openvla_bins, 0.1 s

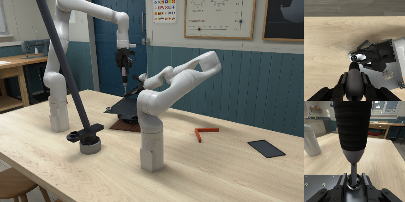R -154 -44 1619, -84 35 40, 30 -32 90, 34. L -170 -187 1572, 2 95 32, 80 18 -58, 31. Camera 599, -2 -95 -31

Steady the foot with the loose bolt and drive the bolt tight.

128 128 128 128 128 128 72 128 128 128 128 128 128 62
